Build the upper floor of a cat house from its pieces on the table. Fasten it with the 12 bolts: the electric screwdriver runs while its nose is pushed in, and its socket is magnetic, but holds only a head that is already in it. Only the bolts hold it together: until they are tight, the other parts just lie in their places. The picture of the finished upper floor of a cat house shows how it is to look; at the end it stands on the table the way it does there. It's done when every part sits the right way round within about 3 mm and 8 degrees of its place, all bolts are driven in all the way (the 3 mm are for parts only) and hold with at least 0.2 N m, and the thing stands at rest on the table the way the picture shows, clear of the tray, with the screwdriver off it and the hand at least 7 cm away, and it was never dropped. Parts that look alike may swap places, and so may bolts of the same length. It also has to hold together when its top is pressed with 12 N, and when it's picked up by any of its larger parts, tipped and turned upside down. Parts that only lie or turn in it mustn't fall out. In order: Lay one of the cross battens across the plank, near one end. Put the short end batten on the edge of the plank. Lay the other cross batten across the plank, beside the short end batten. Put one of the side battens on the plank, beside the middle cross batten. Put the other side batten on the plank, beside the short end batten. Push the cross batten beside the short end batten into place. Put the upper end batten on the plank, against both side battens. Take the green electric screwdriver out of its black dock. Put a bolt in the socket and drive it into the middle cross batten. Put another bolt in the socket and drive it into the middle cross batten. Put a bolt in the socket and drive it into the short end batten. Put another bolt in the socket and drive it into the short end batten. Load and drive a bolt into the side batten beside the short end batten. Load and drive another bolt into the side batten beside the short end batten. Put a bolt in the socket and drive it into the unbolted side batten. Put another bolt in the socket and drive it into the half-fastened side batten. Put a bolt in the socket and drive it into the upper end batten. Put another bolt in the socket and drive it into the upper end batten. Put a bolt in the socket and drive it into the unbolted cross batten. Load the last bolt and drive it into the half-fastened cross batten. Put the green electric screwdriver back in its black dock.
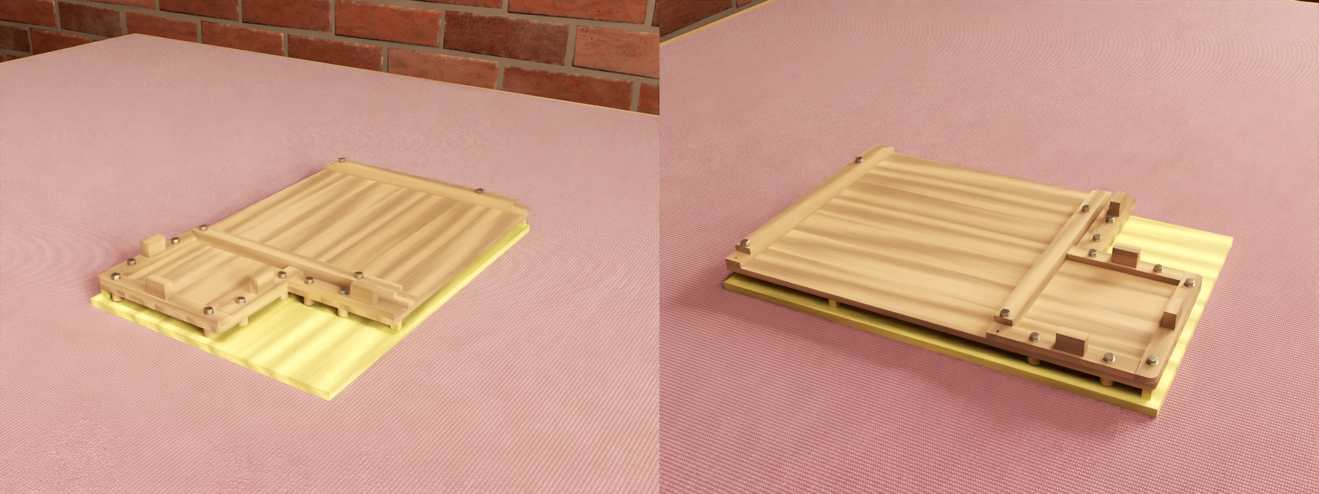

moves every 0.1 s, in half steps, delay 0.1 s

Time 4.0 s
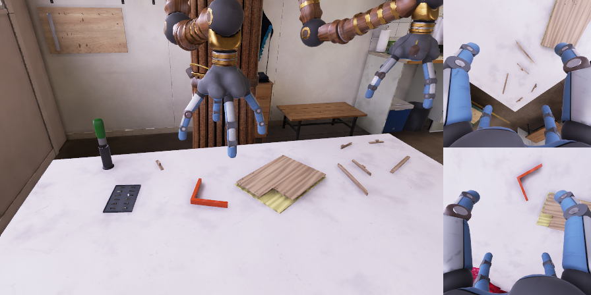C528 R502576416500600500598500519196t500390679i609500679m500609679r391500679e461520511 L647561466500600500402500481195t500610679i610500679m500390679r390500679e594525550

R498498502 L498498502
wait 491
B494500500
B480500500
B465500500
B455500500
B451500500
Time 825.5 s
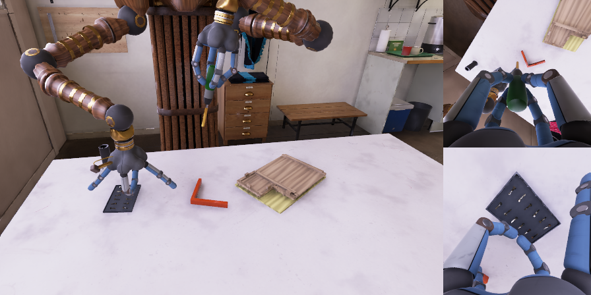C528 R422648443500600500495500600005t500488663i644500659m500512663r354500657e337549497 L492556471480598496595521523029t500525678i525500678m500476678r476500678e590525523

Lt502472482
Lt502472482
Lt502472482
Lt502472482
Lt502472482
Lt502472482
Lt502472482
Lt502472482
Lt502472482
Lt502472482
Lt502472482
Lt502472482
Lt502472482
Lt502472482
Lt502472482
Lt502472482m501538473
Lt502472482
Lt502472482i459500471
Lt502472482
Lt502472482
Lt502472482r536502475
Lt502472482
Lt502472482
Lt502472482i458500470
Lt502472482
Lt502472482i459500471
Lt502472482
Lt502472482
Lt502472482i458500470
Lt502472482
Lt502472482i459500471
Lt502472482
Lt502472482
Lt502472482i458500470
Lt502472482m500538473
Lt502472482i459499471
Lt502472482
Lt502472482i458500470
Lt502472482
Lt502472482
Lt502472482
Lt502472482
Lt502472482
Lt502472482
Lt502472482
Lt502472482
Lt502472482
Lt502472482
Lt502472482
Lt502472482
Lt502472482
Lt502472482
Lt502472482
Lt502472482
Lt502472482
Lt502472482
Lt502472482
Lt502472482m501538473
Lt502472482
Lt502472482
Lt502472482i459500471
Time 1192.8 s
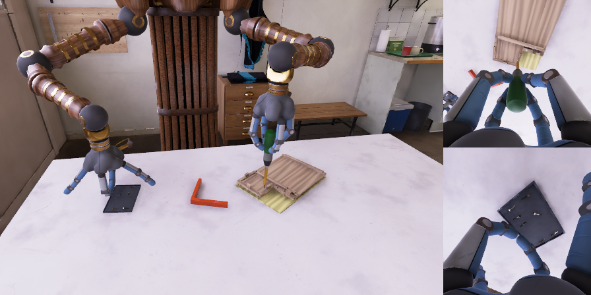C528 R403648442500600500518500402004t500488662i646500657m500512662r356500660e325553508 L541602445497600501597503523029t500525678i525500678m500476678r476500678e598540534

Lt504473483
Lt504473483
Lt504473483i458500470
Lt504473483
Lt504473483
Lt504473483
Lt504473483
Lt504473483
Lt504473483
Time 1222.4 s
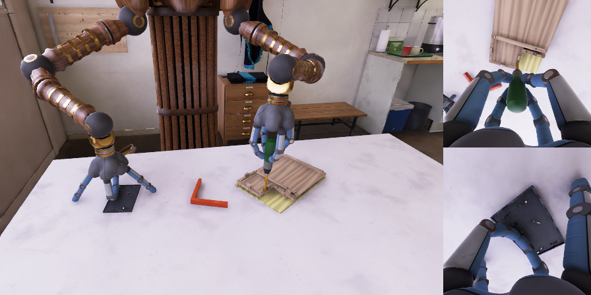C528 R405654442500600501520500402000t500493662i634500667m500507662r366500668e328556506 L541610445497600501597503524029t500525678i525500678m501476677r476500677e593556535

R500474502m500498498r501500500
R500478500i506500495r501500500
R502486500i507500495
hold
R502498502m500498499r499500499 L498510502i459500472
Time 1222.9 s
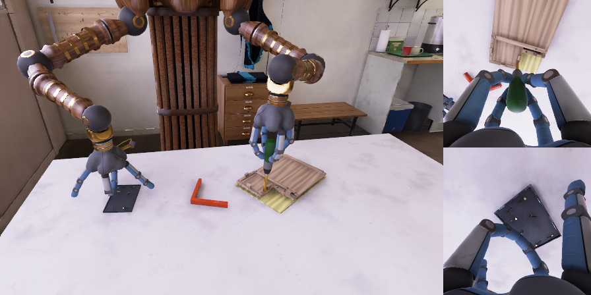C528 R405649441500600500520500402000t500493662i631500669m500508662r370500669e327552506 L541610445497600501597503524029t500525678i525500678m501476677r476500677e593556535

Ri503500497r498500499
hold
Ri502500498
Li463506474m508538474r540494473
Li465513475m516537474r540488473
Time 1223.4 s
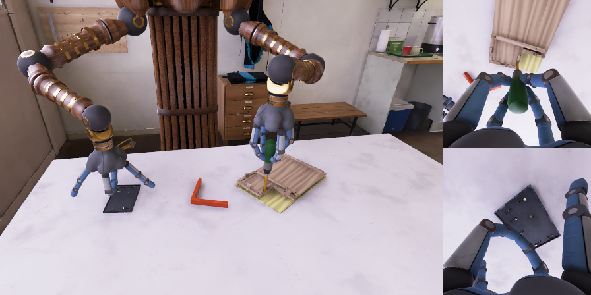C528 R405648442500600500520500402000t500493662i633500668m500507662r368500668e327552506 L541610445497600501597503524028t500524677i521491677m489477677r475508677e593556535

Rr499500499 L498508504i467517476m520537475r540484473
L498510504t499473483
Lt499473483i463513474r540487472
Lt499472483i458509471m505538474r535491475
Lt499473483i455505470m499538474r532495477
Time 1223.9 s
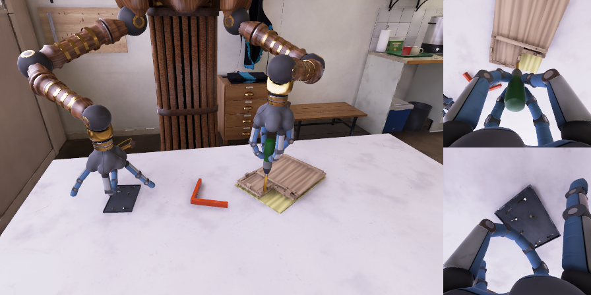C528 R405648442500600500520500402000t500493662i633500668m500507662r367500667e327552506 L541610445497600501597503524029t500525677i529501679m505476677r480500676e593556535

Lm495538474r530497478
Li454501470m493537475r529499479
hold
Li454501470m493537475
Li454501470
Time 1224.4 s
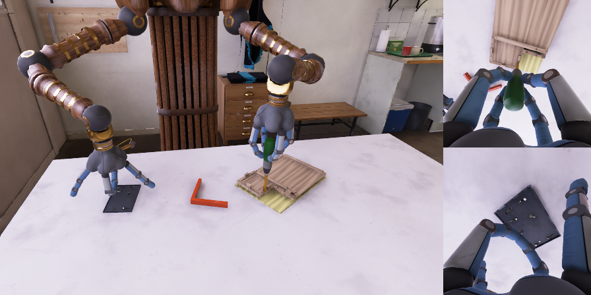C528 R405649442500600501520500402000t500493662i633500668m500507662r367500667e327552506 L541610445497600501597503524029t500525677i529503679m507476677r481498676e593556535

hold
Lm495538474r531498478
Lt501473483
Lt501473483
Lt501473483i455503470
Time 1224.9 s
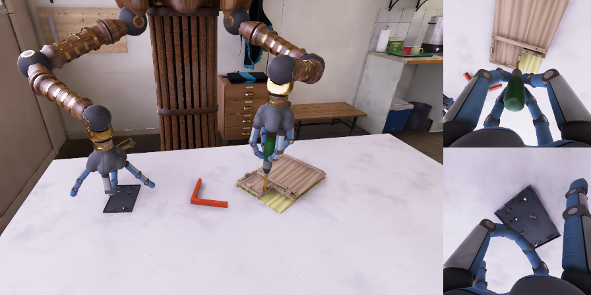C528 R405648442500600500520500402000t500493662i633500668m500507662r367500667e327552506 L541610445497600501597503523029t500525677i529500679m504476677r480500676e593556535

Rt500501500 Lt501473483
Lt501473483
Lt501473483r531496478
Rt500501499 Lt501473483
Lt501473483
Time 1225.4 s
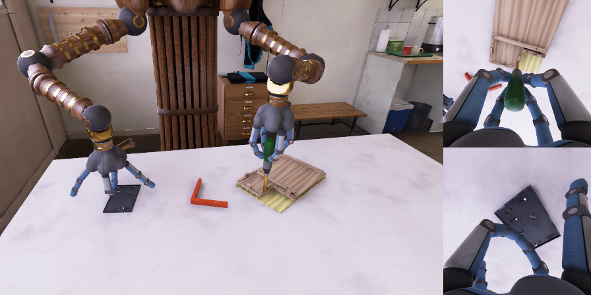C528 R405648442500600500520500402000t500493662i633500668m500508662r367500667e327552506 L541610445497600501597503523029t500525677i528500679m503476677r480500676e593556535

Lt502473483i455504469
Lt502473483r531496479
Lt502473483
Lt502473483
Lt502472483
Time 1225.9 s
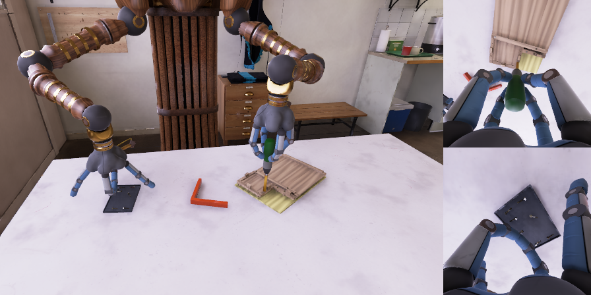C528 R405648442500600500520500402000t500493662i633500668m500508662r367500667e327552506 L541610445497600501597503523029t500525677i528500678m503476677r480500676e593556535

Lt502472483
Lt502473483
Lt502472483
Lt502472483m496538474
Lt502472483r530496479
Lt502472483
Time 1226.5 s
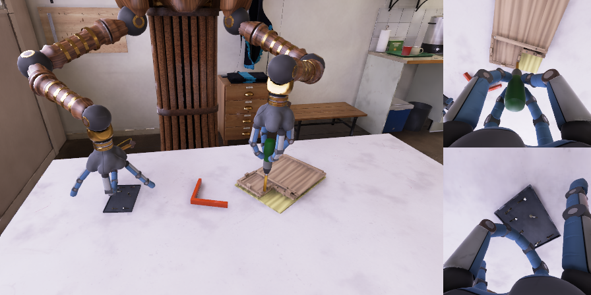C528 R405648442500600500520500402000t500493662i633500668m500508662r367500667e327552506 L541610445497600501597503523029t500525678i528500678m503476677r480500677e593556535

Lt503472483i455504469
Lt503472483r530496480
Lt503472483
Lt503472483r530495480
Lt503472483
Lt503472483
Lt503472482
Lt503472483i454504469m496538474r529495481
Lt503472483
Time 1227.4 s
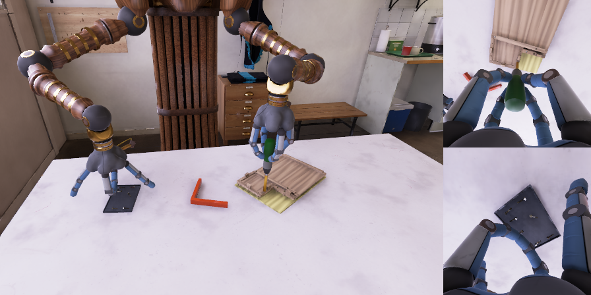C528 R405648442500600500520500402000t500493662i633500668m500508662r367500667e327552506 L541610445497600501597503523029t500525678i528500678m503476677r479501677e593556535

Lt503472483
Lt503472483i455505469
Lt503472483r529494481
Lt503472482
Lt503472482
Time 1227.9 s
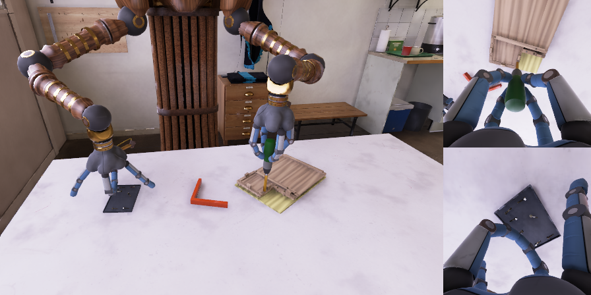C528 R405648442500600500520500402000t500493662i633500668m500508662r367500667e327552506 L541610445497600501597503523029t500525678i528499678m502476677r479501677e593556535

Lt503472482i455506468
Lt503472482
Lt503472482
Rm500497498 Lt503472482
Lt503472482r528493482
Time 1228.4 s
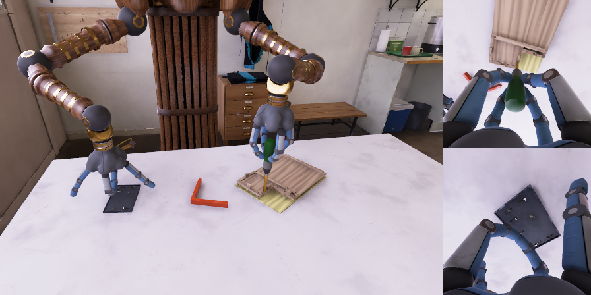C528 R405648442500600500520500402000t500493662i633500668m500508662r367500667e327552506 L541610445497600501597503523029t500525678i528500678m502476677r479501677e593556535

Lt504472482
Lt504472482
Lt504472482
Lt504472482
Lt504472482
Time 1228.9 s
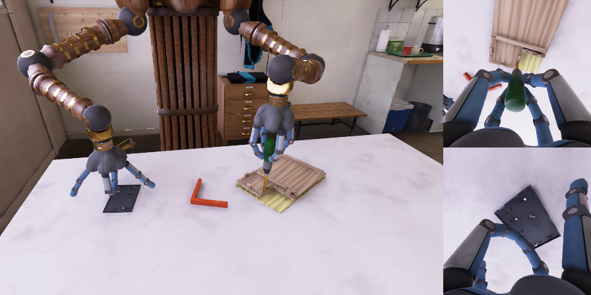C528 R405648442500600500520500402000t500493662i633500668m500507662r367500667e327552506 L541610445497600501597503523029t500525678i528500678m502476677r479501677e593556535

Lt504472482i455507468
Lt504472482
Lt504472482r527492483
Lt504472482
Lt504472482
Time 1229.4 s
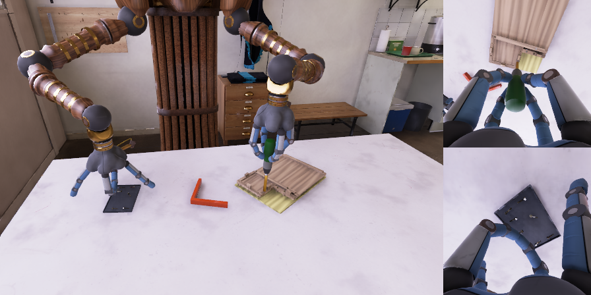C528 R405648442500600500520500402000t500493662i633500668m500507662r367500667e327552506 L541610445497600501597503523029t500525678i528500678m502476677r479501677e593556535

R504494504 Lt504472482
R513486507 L500508504t504472482
R523474512 L500506504t504472482
R536458518 L504502504498500504500t504472482
R549444523500500498500e512480481 L513502507497500508500t504472482
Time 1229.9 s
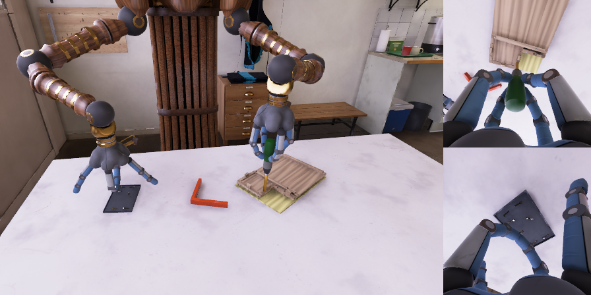C528 R409644443500600500520500402000t500493662i633500668m500507662r367500667e327552505 L541610445496600501597503523029t500525678i527500678m502476678r479501677e593556535

R559438524503500492500 L525504509498500516500t504472482r526492483
R567440525508498481500 L535504510496500523500t504472482r526492484
R573452526515496466500e505524506 L543506511493500527500t504472482i454508467
R577460528519496454500 L547510511493500531500t504472482
R584466529522496443500 L547514511493500531500t504472482
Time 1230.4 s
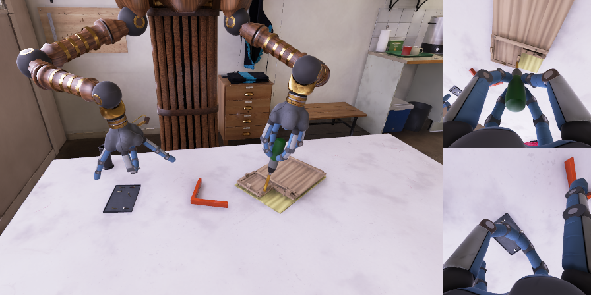C528 R427629450519598508522503403000t500493662i633500668m500507662r367500667e328550503 L549610446477597496595523523029t500525678i527500678m502476678r478501677e598562544

R584470529521498437500e506586540 L543518511495500529500t504472482e510534541
R579472528520500440500 L539518512495500527500t504472482
R578472530516500440500 L533510509496498523500t504472482r526491484
R580470534515502436500 L521502506498500516500t504472482
R580470536513504434500e541614566 L508486503497500508500t504472482
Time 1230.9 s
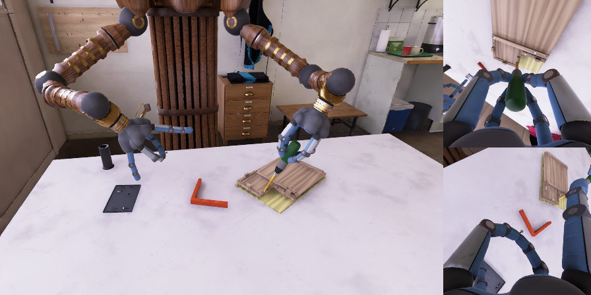C528 R450621458563574523527507404000t500493662i633500668m500507662r367500667e330573514 L559613448455589492586546521029t500525678i527500678m502476678r478500677e601571556

R578472536511506436500e545604568 L500470504t504472482
R576472536510508439500e553598567 L493456507t504472482
R576474534508510441500 L481446508t504472482
R578476532508510443500e575592566 L467436512t504472482e506476485
R567478527507508453500 L455426515t504472482
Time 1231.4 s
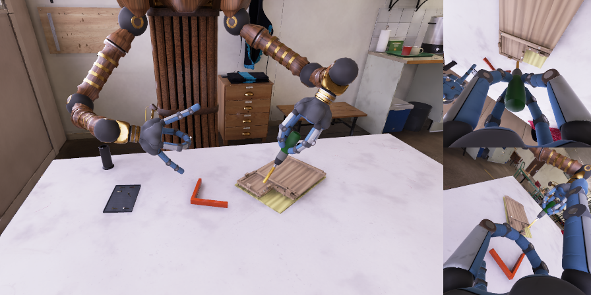C528 R475609468595520523524502403000t500493662i633500668m500507662r367500667e343601533 L557603449452587491585549521029t500525678i527500678m502476678r478500677e603569556

R551480523506508465500e572562551 L444420520502500500500t504472482r526492484
R530482515504506477500 L432422523502502498500t504472483
R513484509501502490500 L424428524504502496500t504472483e497470470
R500488502 L418438527505502493500t504472482
R498492500 L414446527505502491500t504472482
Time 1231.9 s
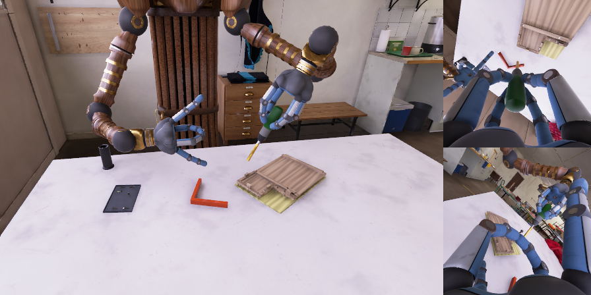C528 R485604472598497520520500402000t500493662i633500668m500507662r367500667e357614544 L542585454454588492586547521029t500525678i527500678m502476678r478500677e604562552

L412450527503502490500t504472482e487460457
L413450531503502488500t504472482e498428458
L413448531503502488500t504472482r526493484e495422454
L413446531503500490500t504472482i454506467
R498498502 L411448532503500490500t504472482r526494484e468448445
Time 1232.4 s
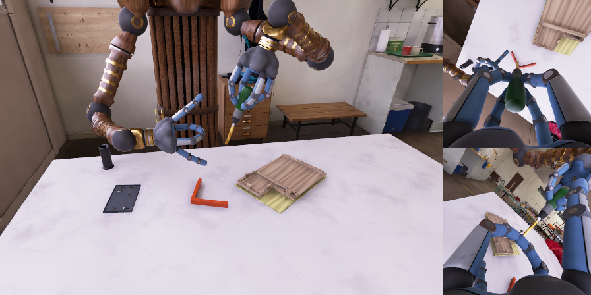C528 R485603472598497520520500402000t500493662i633500668m500507662r367500667e357614544 L516570463466594496591534522029t500525678i527501678m503476678r478499677e602547541

L411450532501500488500t504472482
L419456529499500490500t504472482e465444451
Re502502496 L431462528499500492500t504472482r526495484e476426462
L452472521499500494500t504472482i454505467e485436475
L473482513500500496500t504472482
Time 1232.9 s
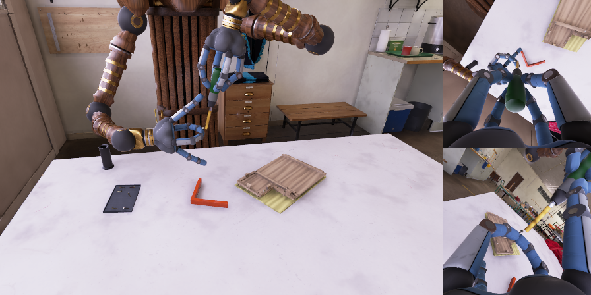C528 R485603471598497520520500402000t500493662i633500668m500507662r367500667e357614544 L494558471476597495594524522029t500525678i527502678m502476678r478499677e594529527

L488488505t504472482
Lt504472482i454504467r526496484
Lt504472482
Lt504472482
Lt504472482
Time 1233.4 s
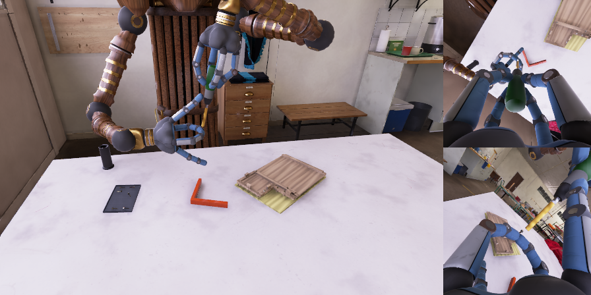C528 R485603471598497520520500402000t500493662i633500668m500507662r367500667e357614544 L492557471477597495595523522029t500525678i527501678m502476678r478499677e592525525

L500496502t504472482
R500498502 Lt504472482
Lt504472482m495538473r526497484
Lt504472482i454503467
Lt504472482
Lt504472482i455504467
Lt504472482m498538473
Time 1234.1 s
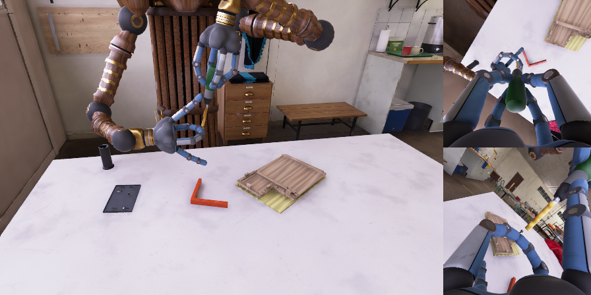C528 R485603471598497520520500402000t500493662i633500668m500507662r367500667e357614544 L492557471477597495595523522029t500525678i526500678m500476678r477501678e592525525

Lt504472482i456506467r528494483
Lt504472482m500538473
Lt504472482
Lt504472482
Lt504472483m500538474r527493484
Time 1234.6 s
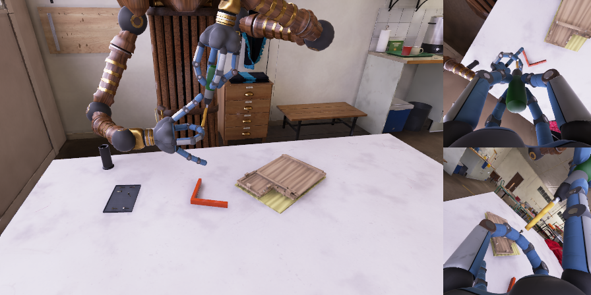C528 R485603471598497520520500402000t500493662i633500668m500507662r367500667e357614544 L492557471477597495595523522029t500525678i526499678m499476678r477501678e592525525

Lt504472483i456507468
Lt504472482
Lt504472482
Lt504472482r527495484
Lt504472482
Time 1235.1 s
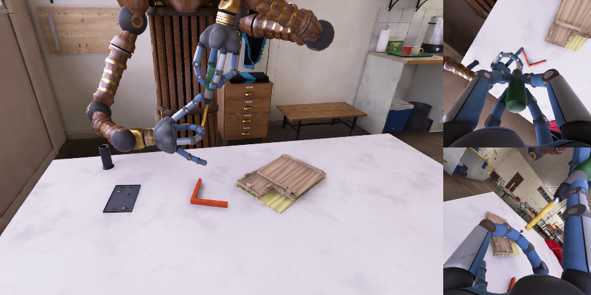C528 R485603471598497520520500402000t500493662i633500668m500507662r367500667e357614544 L492557471477597495595523522029t500525678i526501678m501476678r477500678e592525525

Lt504472482
Lt504472482
Lt504472482i455505468
Lt504472482
Lt504472482
Lt504472482i455505467r527496484
Lt504472482
Lt504472482
Lt504472482
Lt504472482i455504467
Lt504472482
Lt504472482
Lt504472482
Lt504472482
Lt504472482
Lt504472482
Lt504472482r527497484
Lt504472482
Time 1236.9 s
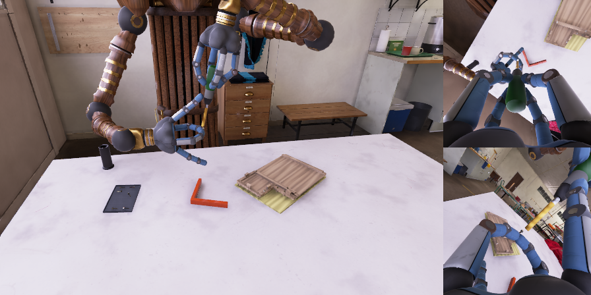C528 R485603471598497520520500402000t500493662i633500668m500507662r367500667e357614544 L492557471477597495595523522029t500525678i526501678m501476678r477500678e592525525

Lt504472482
Lt504472482
Lt504472482
Lt504472482
Lt504472482
Lt504472482
Lt504472482
Lt504472482m499538473
Lt504472482
Lt504472482
Lt504472482
Lt504472482
Lt504472482
Lt504472482
Lt504472482
Rt500501500 Lt504472482
Lt504472482
Lt504472482
Lt504472482m500538473
Lt504472482
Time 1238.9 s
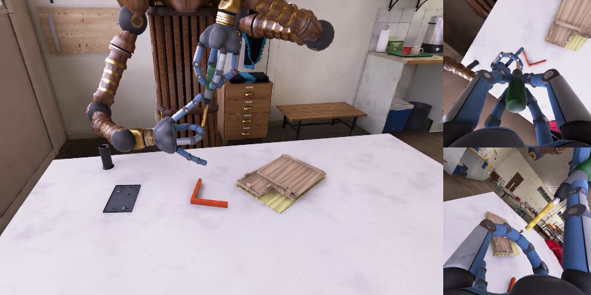C528 R485603471598497520520500402000t500493663i633500668m500507662r367500667e357614544 L492557471477597495595523522029t500525678i526501678m501476678r477500678e592525525

Lt504472482
Lt504472482r526497484
R496496502 Lt504472482
R494494501498500502500 Lt504472482
R494494499498500504500 Lt504472482
R496494498 Lt504472482
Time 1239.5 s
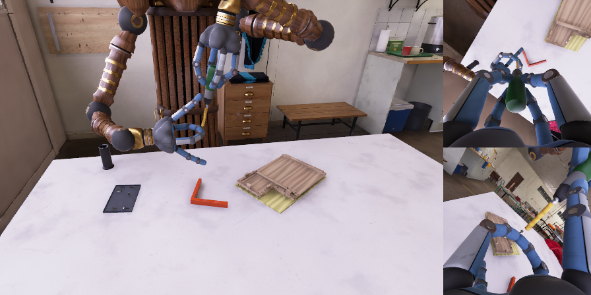C528 R484602471598497519519500402000t500493663i633500668m500507662r367500667e357613544 L492557471477597495595523522029t500525678i526501678m501476678r477500678e592525525

R498494498498500502500 Lt504472482
R500494500 Lt504472482
R502492504 Lt504472482
R502492504 Lt504472482
R500494504 Lt504472482i455503467
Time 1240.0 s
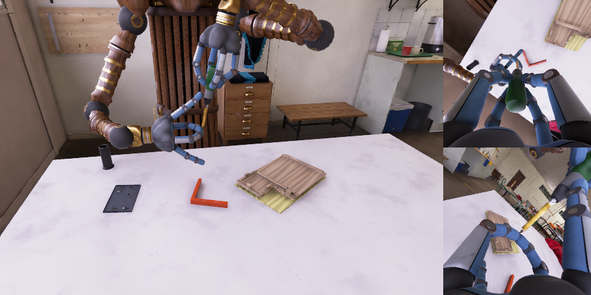C528 R484601470598499520520500402000t500493663i633500668m500507662r367500667e356612542 L492557471477597495595523522029t500525678i526501678m501476678r477500678e592525525

R500494502 L500496504500496500500t504472482m500538474
R502494502 L500496502504472502500t504472482
R502494504 L500496502510444503500t504472482e502492502
R502494504e499502494 L502496502515426504500t504472482r526498484
R502496504 L502498504517416504500t504472482e504488502
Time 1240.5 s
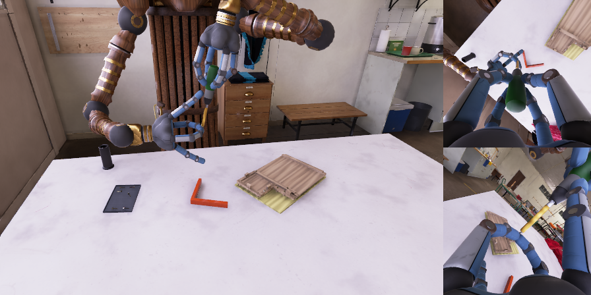C528 R484600470598499520520500402000t500493663i633500668m500507663r367500667e356612542 L492557471477597495590523537029t500525678i526500678m501476678r477500678e592524525

R502496504t500501499e499502494 L502498504519414504500t504472482m500538473
L500494502519414504500t504472482
R498494504 L500494504517412504500t504472482
L501500506517412504500t504472482
R500494502 L500496504515420504500t504473483
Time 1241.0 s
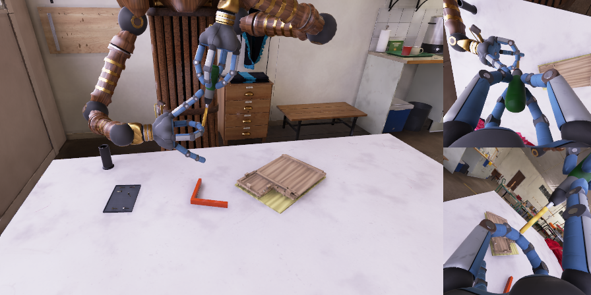C528 R485599471598499520520500402000t500493663i633500668m500508663r367500667e355612541 L493557471479598493524512596029t500525678i526500678m501476678r477500678e593519526

L498498504512438503500t504473483
R500496502 L498498504506474501500t504473483r526498485
L500498502494530501500t504472482e502504502
L500496502484572498500t504472482
L500496502480588498500t504472482
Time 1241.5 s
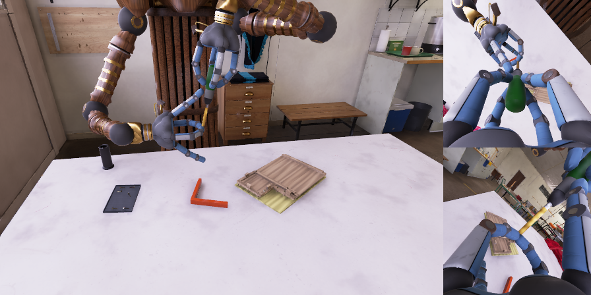C528 R485599471598499520520500402000t500493663i633500668m499508663r367500667e355612541 L493557472480598493490505599029t500525678i526500678m501476678r477500678e593518526

R502498502 L500496500482588498500t504472482e498518498
L500496498481588496500t504473483
L498496500481588496500t504473483
R498498502 L496496502481586496500t504473483e493514495
L496498502482586498500t504472483m501538473
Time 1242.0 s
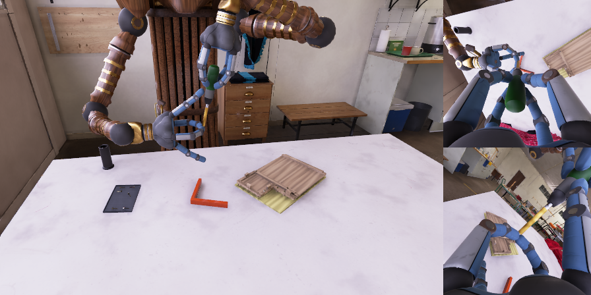C528 R485598470598499520520500402000t500493663i633500668m500508663r367500667e355612540 L492557471478597494569520570029t500525678i526500678m501476678r477500678e592523525

L498496502482588498500t504472483e493512495
R500498502e502494498 L500496502486560498500t504473483
L500496502500494500500t504473483
R498498502 L500496504508460503500t504472483
L498498504502490502500t504472482
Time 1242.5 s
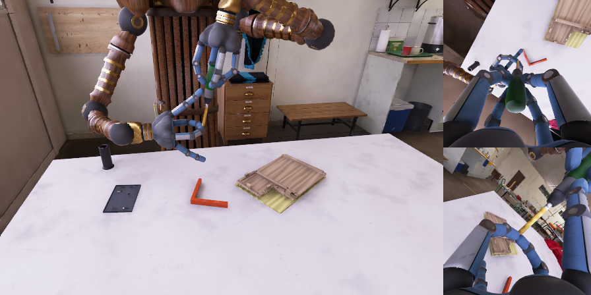C528 R485598470598499519519500402000t500493663i633500668m500508663r367500667e355612541 L492556471477597495594523524029t500525678i526500678m501476678r477500678e592523525

L498496502494520501500t504472483
L500496502496516500500t504472483
L500496502t504473483
L498496502500502500500t504472483
Lt504472483
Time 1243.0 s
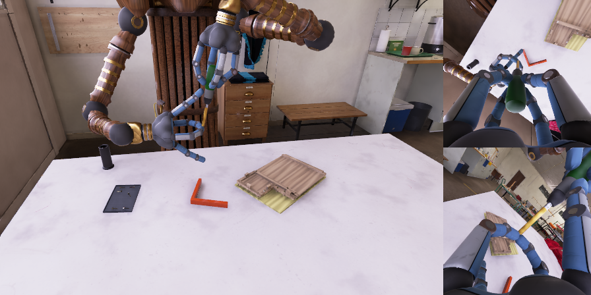C528 R485598470598499520520500402000t500493663i633500668m500508663r367500667e355612541 L492557471477597495594524523029t500525678i526500678m501476678r477500678e592525525

Lt504472483
Lt504472483
Lt504472483
R498502502 Lt504472483
R498506502 Lt504472483
R498508502 Lt504472483
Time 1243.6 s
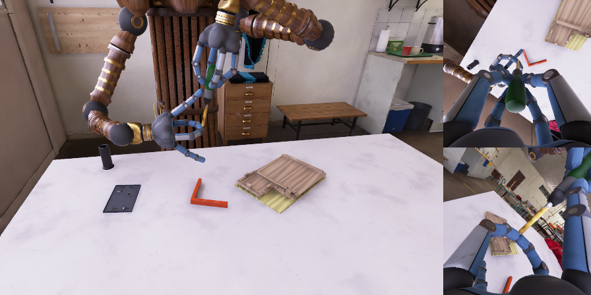C528 R484599470598499520520500402000t500493663i633500668m500508663r367500667e355612541 L492557471477597495595523522029t500525678i526500678m501476678r477500678e591524524

R498508502 Lt504472483
Lt504472483
Lt504472482
Lt504472482
Lt504472483
Lt504472483
Lt504472483
Lt504472483
Lt504472482i456503468
Lt504472482
Lt504472483
Lt504472483
Lt504472483
Lt504472483
Lt504472483
Lt504472483r526499485
Lt504472483
Lt504472483
Lt504472482
Lt504472482
Lt504472483
Lt504472483
Rm499497497 Lt504472483
Lt504472482
Lt504472482
Lt504472483
Lt504472483
Lt504472483
Lt504472482
Lt504472482
Lt504472483
Lt504472483
Lt504472483
Lt504472482
Lt504472482
Lt504472483
Lt504472483
Lt504472483
Lt504472482m501538473
Lt504472482
Lt504472483
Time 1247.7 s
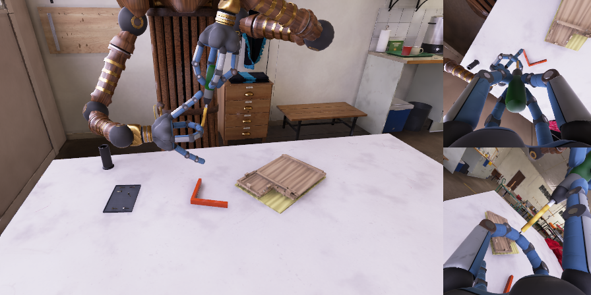C528 R484600470598499520520500402000t500493663i633500668m500508662r367500667e355612541 L492557471477597495595524522029t500525678i526501678m501476678r477500678e591524524

Lt504472483
Lt504472483
Lt504472482
Lt504472482
Lt504472483i456502468
Lt504472483
Lt504472483
Lt504472482
Lt504472482
Lt504472482
Lt504472483
Lt504472483r526500485
Lt504472482
Lt504472482
Lt504472482
Lt504472482r526499485
Lt504472482
Lt504472482
Lt504472482m502539472
Lt504472482
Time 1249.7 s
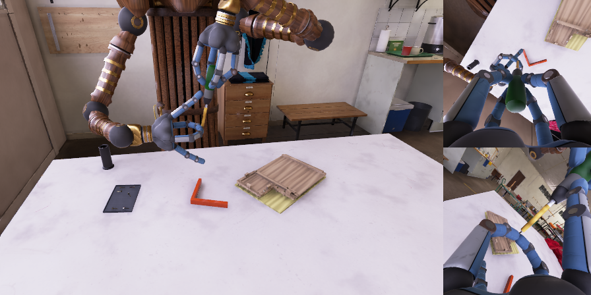C528 R484600470598499520520500402000t500493663i633500668m500508662r367500667e355612541 L492557471477597495595524522029t500525678i526500678m501476678r477500678e591524524

Lt504472482
Lt504472482
Lt504472482
Lt504472482
Lt504472482
Lt504472482
Lt504472482
Lt504472482
Lt504472482
Lt504472482
Lt504472482
Lt504472482
Lt504472482
Lt504472482
Lt504472482
Lt504472482
Lt504472482
Lt504472482
Lt504472482
Lt504472482r526500484
Lt504472482
Rm500497498 Lt504472482
Lt504472482
Lt504472482
Lt504472482
Lt504472482
Lt504472482
Lt504472482
Lt504472482
Lt504472482
Lt504472482
Lt504472482
Lt504472482
Lt504472482
Lt504472482
Lt504472482
Lt504472482
Lt504472482
Lt504472482
R500500502 Lt504472482
Rt500501500i502500499m500499499 Lt504472482
Rt500499500i501500500m500501500 Lt504472482
Lt504472483r526501485
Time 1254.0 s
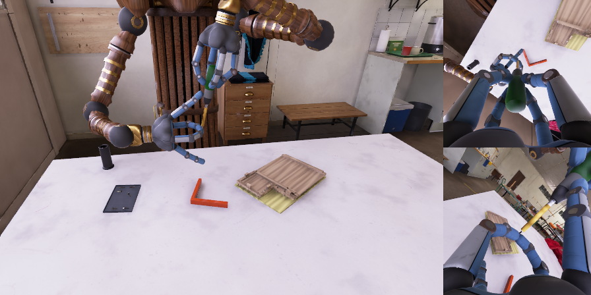C528 R484600470598499520520500402000t500493663i633500668m500508663r367500667e355612541 L492557471477597495595524522029t500525678i526501678m501476678r477500678e591524524

Rt500497500m500502500 Lt504472483
Rt500497500m500503500 Lt504472483
Rt500497500m500503500 Lt504472483
Rt500498500 Lt504472483
Lt504472482
